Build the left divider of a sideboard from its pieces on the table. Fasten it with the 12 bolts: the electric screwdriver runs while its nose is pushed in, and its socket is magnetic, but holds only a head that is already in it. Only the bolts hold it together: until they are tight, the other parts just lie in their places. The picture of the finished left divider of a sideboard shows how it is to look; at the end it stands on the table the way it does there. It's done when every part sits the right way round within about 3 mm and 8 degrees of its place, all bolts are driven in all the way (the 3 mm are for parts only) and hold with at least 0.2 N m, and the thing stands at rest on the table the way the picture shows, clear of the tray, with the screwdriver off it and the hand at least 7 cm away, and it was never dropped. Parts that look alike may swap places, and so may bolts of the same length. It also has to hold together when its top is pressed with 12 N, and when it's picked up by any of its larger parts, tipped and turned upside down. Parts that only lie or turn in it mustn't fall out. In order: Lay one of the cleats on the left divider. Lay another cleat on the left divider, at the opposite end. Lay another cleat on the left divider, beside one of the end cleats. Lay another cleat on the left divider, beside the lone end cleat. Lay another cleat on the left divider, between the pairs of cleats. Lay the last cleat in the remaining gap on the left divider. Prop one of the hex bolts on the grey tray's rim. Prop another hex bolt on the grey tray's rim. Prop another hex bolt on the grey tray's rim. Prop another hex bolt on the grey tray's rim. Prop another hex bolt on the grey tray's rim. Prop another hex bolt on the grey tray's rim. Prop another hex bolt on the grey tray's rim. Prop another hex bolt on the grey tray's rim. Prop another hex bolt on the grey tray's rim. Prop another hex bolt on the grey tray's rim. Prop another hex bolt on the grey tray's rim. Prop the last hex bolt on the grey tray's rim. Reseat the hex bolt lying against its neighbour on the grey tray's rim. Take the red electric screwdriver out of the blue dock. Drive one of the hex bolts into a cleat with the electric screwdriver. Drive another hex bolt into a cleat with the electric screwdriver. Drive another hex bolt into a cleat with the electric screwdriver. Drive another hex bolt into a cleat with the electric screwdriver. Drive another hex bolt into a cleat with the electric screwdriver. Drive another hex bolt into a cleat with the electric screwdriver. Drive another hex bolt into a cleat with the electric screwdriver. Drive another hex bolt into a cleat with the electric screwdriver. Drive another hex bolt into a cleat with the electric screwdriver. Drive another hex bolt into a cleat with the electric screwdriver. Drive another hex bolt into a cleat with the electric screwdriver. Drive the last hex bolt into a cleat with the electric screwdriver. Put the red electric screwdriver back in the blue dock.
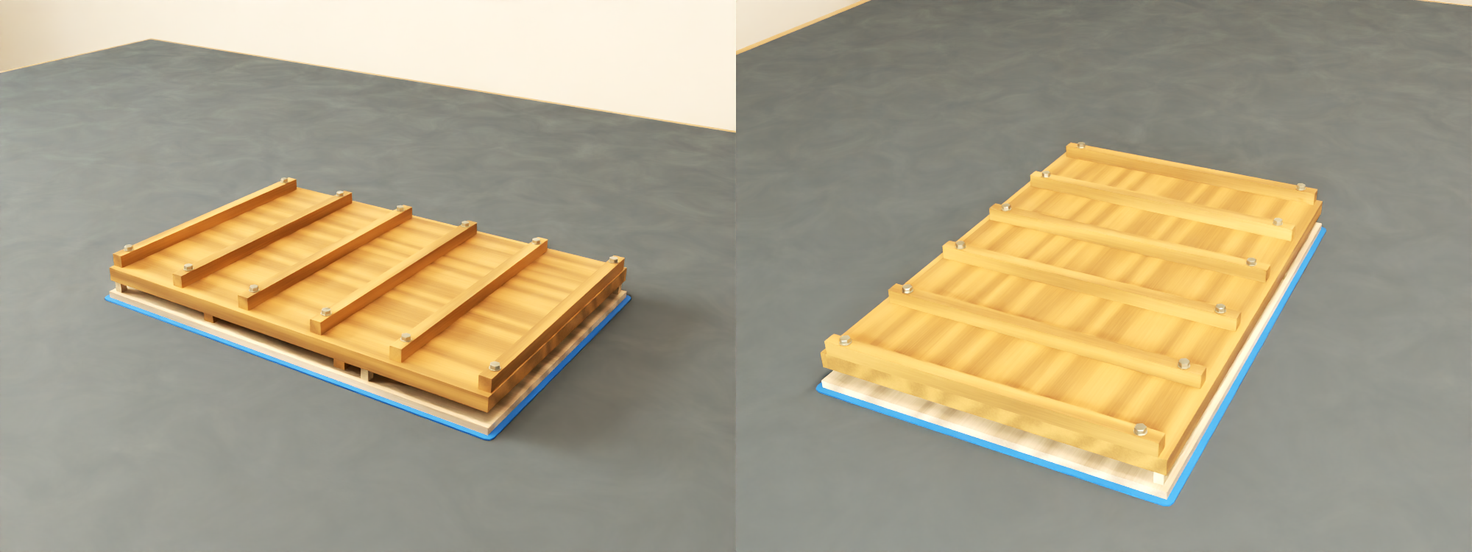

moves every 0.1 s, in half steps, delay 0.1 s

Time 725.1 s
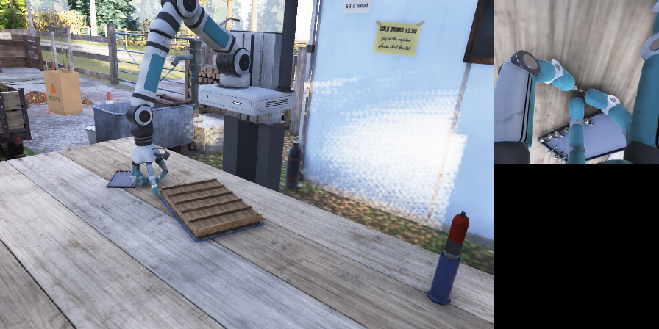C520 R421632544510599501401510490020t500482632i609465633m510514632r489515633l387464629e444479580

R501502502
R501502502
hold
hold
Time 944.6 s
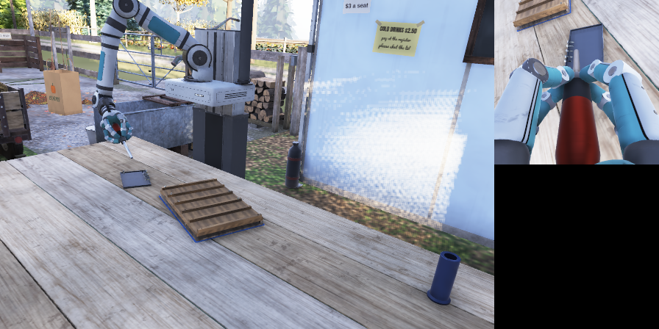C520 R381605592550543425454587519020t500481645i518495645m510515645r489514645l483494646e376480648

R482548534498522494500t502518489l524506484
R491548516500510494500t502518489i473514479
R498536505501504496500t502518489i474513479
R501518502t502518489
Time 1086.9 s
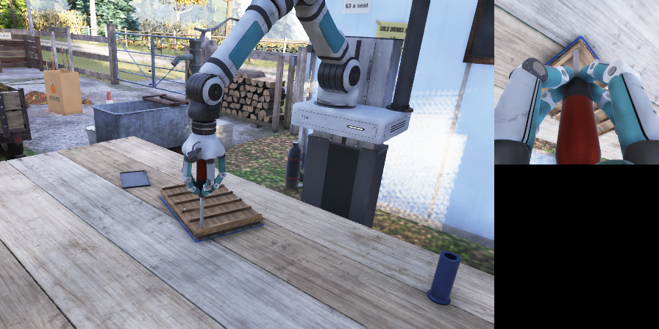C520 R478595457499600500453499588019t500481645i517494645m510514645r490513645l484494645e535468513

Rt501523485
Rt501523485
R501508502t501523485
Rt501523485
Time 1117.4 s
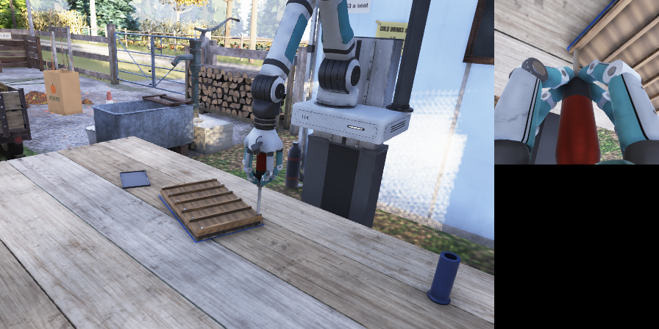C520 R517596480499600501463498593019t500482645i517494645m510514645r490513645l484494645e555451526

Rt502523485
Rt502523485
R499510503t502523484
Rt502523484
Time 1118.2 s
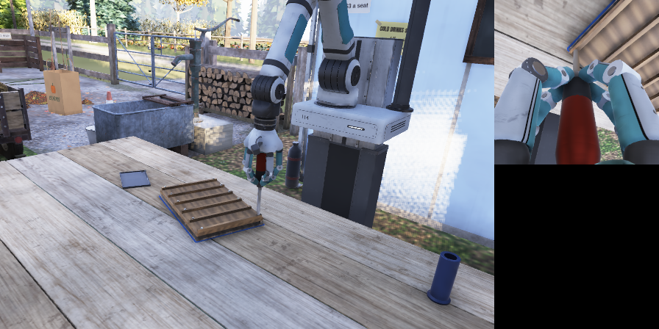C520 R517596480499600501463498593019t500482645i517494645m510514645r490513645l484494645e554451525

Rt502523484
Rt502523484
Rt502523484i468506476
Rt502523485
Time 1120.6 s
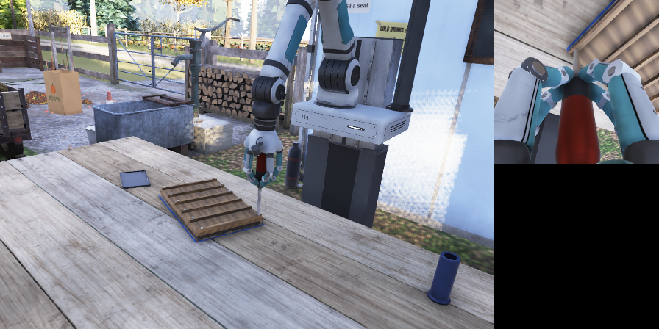C520 R517597480499600501463498593019t500481645i517494645m510514645r490513645l484494645e554451525

Rt502524484
Rt502524484
Rt502524484
Rt502524484
Rt502524484
Rt502524484
Rt502524484
Rt502524484
Rt502524484
Rt502524484
Rt502524484
Rt502524484
Rt502524484
Rt502524484
Rt502524484
Rt502524484
Rt502524484
Rt502524484
Rt502524484
Rt502524484
Rt502524484
Rt502524484
Rt502524484
Rt502524484
R501500502t502524484
R501490504t502524484
R501484504t502524484
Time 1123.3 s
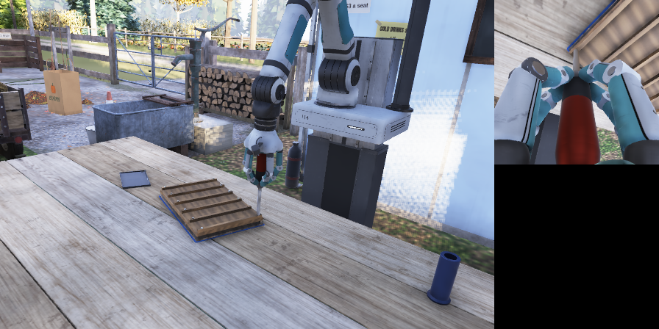C520 R517596480499600501463498593019t500481645i517494645m510514645r490513645l484494645e555451525

R501478504t502524484m485479482
R493466511497504499500t502524484
R474458530492512496500t502524484
R454464552489522491500t502524484
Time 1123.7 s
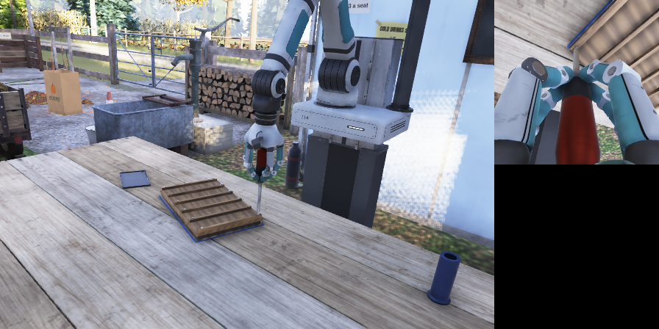C520 R516592481499600501465499593019t500481645i517494645m510514645r490513645l484494645e557449529

R437482568486532484500t502524484
R427498576485536482500t502524484
R427504578483536482500t502524484
R435504581480538484500t502524484
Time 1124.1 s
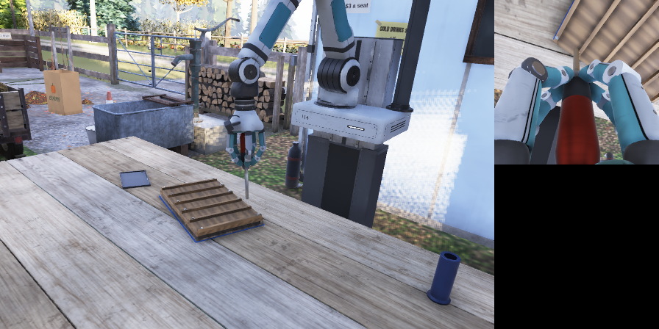C520 R504588494509599490486511598019t500481645i517494645m510514645r490513645l484494645e552448538

R437504587477538487500t502524484i469508476
R440504590476538491500t502524484
R445508593477538493500t502524485m485479483l528505481
R449512593473538494500t502524484
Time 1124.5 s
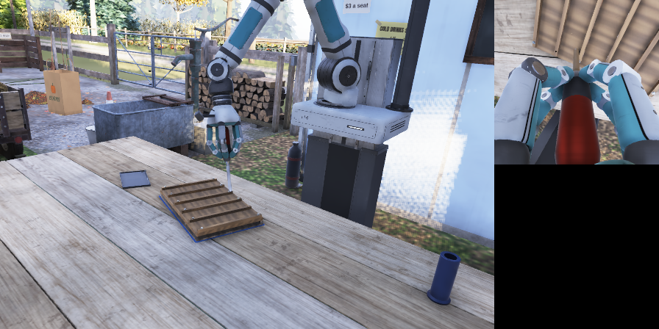C520 R491589509514595472513526596019t500481645i517494645m510514645r490513645l484494645e542450548

R453514596472538497500t502524485i469507477
R458514599471538501500t502524485i470507478r515475479
R464516599468540507500t502524484
R467518596470540510500t502523485r515476479
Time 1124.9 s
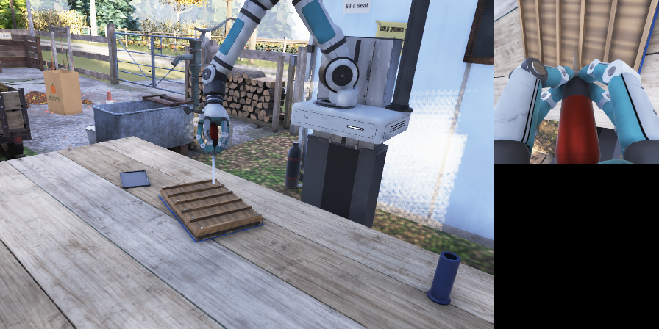C520 R479591529506586450540544580019t500481645i517494645m510514645r490513645l484494645e533454562

R470520591474540515500t502522485m486480483l527505482
R470522584475538519500t502522485
R471522577478538522500t502523485m486480484r515476480
R471522569483536525500t502523485
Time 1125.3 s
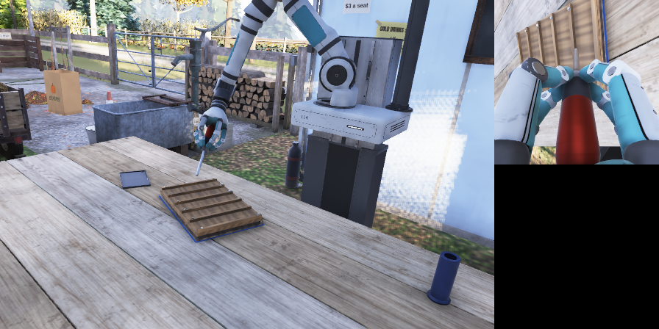C520 R471596550480572433556564553019t500481645i517494645m510514645r490513645l484494645e527461579

R471520563490534527500t502523485
R467518558495532529500t502523485
R465518552500530530500t502523485
R464516548506528530500t502523485
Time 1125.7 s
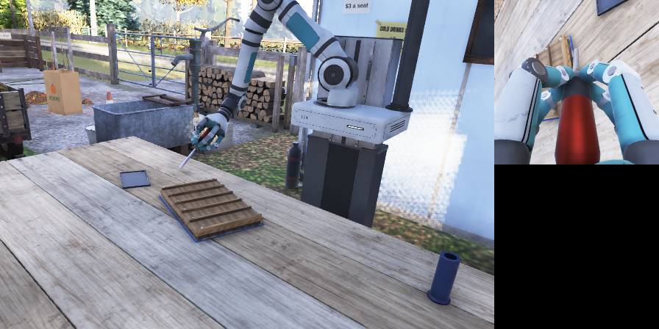C520 R463600565450557435553580530019t500481645i517494645m510514645r490513645l484494645e524470591

R460514543512526530500t502523485
R457514542516524528500t502523485
R455514541520520527500t502523485
R455518536519518523500t502523485
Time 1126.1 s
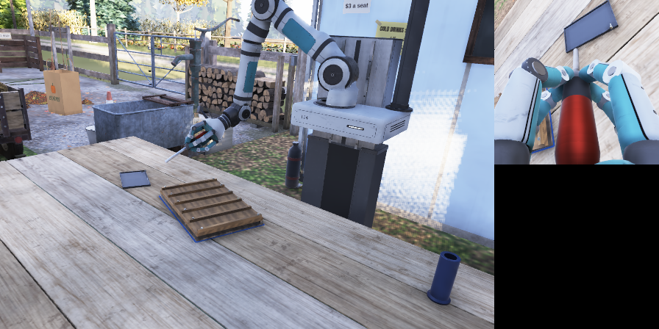C520 R453604577427547450540589525019t500481645i517494645m510514645r490513645l484494645e520477596

R462532526514514516500t502523485l526506483
R475542515510508509500t502523485
R488544502505504502500t502523485i470506478
R498534494t502523485
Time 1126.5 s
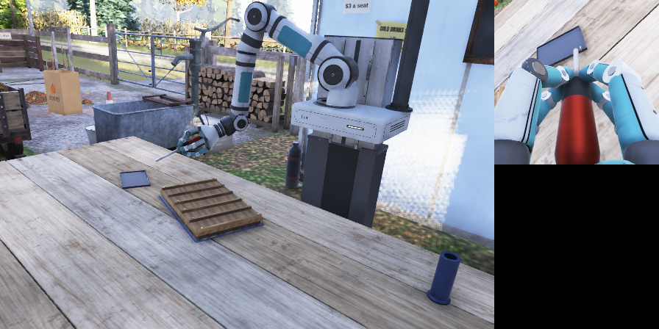C520 R443612586415539466529590531019t500481645i517494645m510514645r490513645l484494645e514487598

R502514493t502523485r515477480
Rt502523485
R501496497t502523485
Rt502523485
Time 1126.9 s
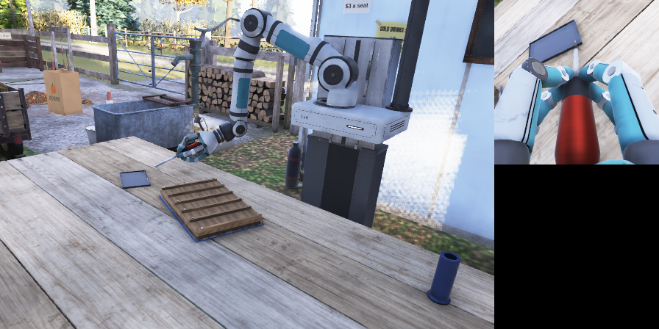C520 R443616586415540467530590532019t500481645i517494645m510514645r490513645l484494645e512491598

Rt502523485
Rt502523485
Rt502523485
Rt502523485
Rt502523485
R502498499t502523485
Rt502523485
Rt502523485
Rt502523485
Rt502523485
Rt502523485
Rt502523485
Rt502523485
Rt502523485
Rt502523485
Rt502523485
Rt502523485
Rt502523485
Rt502523485
Rt502523485
Rt502523485
Rt502523485
Rt502523485
Rt502523485
Rt502523485
Rt502523485
Rt502523485
Rt502523485
Rt502523485
Rt502523485
R497498497t502523485
R485502493t502523485
R478504491t502523485
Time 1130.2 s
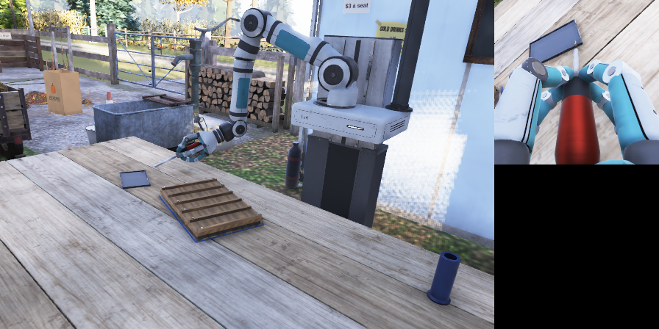C520 R443616585415540467530590532019t500481645i517494645m510514645r490513645l484494645e511491598

R482502491t502523485
R489500493t502523485
R494498496t502523485
R496498499t502523485
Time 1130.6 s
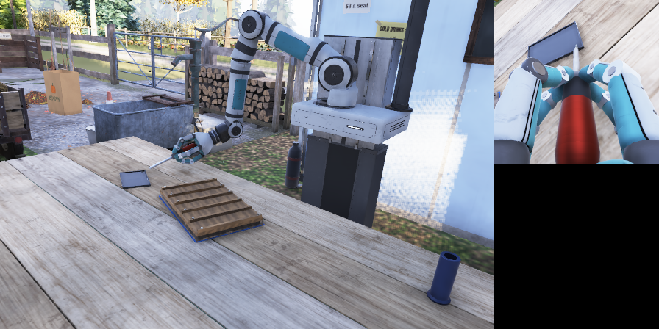C520 R439617584415540467530590532019t500481645i517494645m510514645r490513645l484494645e509493596

R497498499t502523485
R499498498t502523485
Rt502523485
Rt502523485
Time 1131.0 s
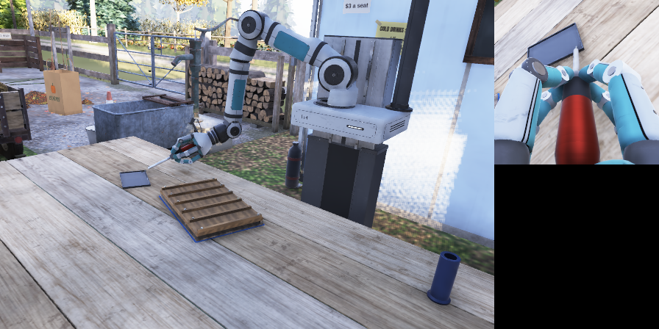C520 R437618583415540467530590532019t500481645i517494645m510514645r490513645l484494645e509493595

R502498499t502523485
Rt502523485
Rt502523485
Rt502523485
Rt502523485
Rt502523485
Rt502523485
Rt502523485
Rt502523485
Rt502523485
Rt502523485
Rt502523485
Rt502523485
R499498498t502523485
R497500499t502523485
Rt502523485
R499500498t502523485
Rt502523485
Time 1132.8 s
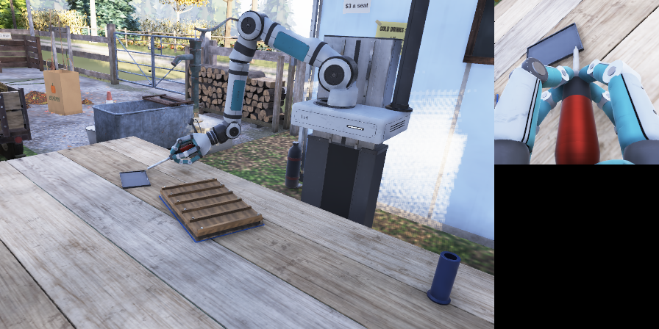C520 R437618583415540467530590532019t500481645i517494645m510514645r490513645l484494645e509493595

R499498498t502523484
R499498498t502523484
R499500498t502523484
Rt502523484i469506477m486479483
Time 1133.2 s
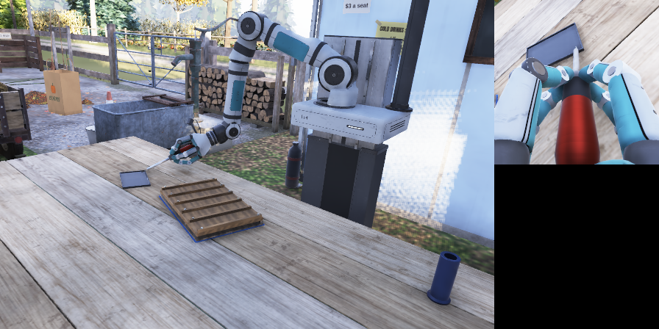C520 R436619583415540467530590532019t500481645i517494645m510514645r490513645l484494645e508494595

R499498498t502523485
R499498498t502523484r515476479l526506482
R499498498t502523484
R499500498t502523485
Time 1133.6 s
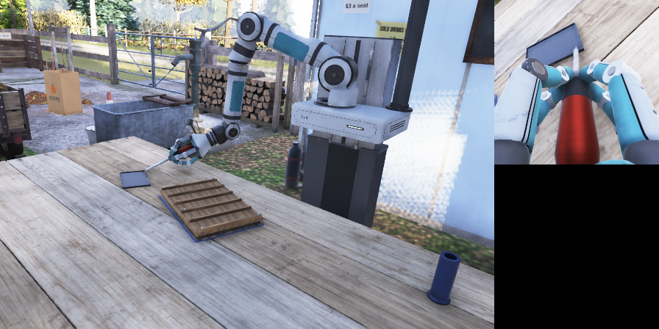C520 R436619583415540467530590532019t500481645i517494645m510514645r490513645l484494645e508494595

Rt502523484
R500498500t502523484
Rt502523484
Rt502523484
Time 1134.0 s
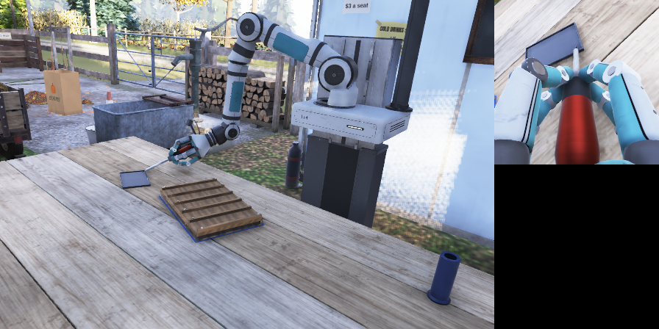C520 R435619583415540467530590532019t500481645i517494645m510514645r490513645l484494645e508495594

Rt502523484i469507476l527506482
Rt502523484
Rt502523484m485479482
Rt502523484
Rt502523484
Rt502523484
R501498497t502524484
R497502497t502524484
R495504498t502523484
R493504498t502523484
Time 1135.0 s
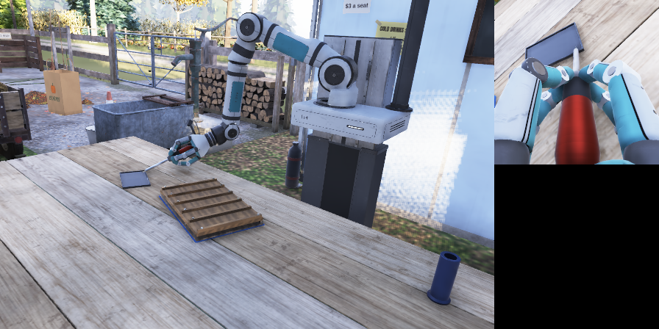C520 R435620582415540467530590532019t500481645i517494645m510514645r490513645l484494645e508495594

R495502498t502523485i469506477
R497502497t502523484i469507476
Rt502523485
R497500497t502523484
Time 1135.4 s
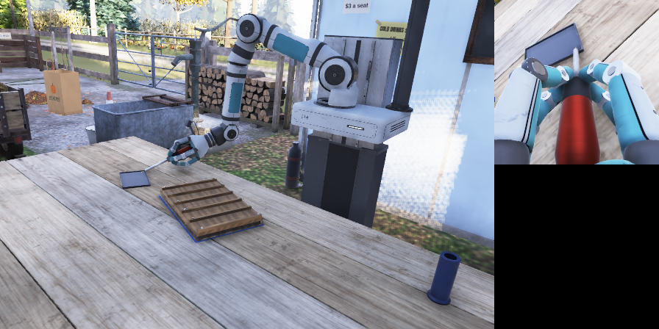C520 R434620582414539466529590532019t500481645i517494645m510514645r490513645l484494645e507496594

R499498498t502523485
R504496501t502523485
R507492502t502523484
R509486501t502523484i469506477
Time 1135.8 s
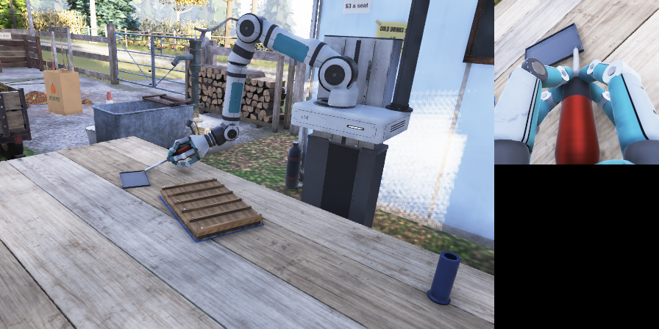C520 R435620582414539467529590532019t500481645i517494645m510514645r490513645l484494645e507496594

R511478501t502523484l526506482
R510472503t502523484
R508470504t502523484i469507476
R507470502t502523484
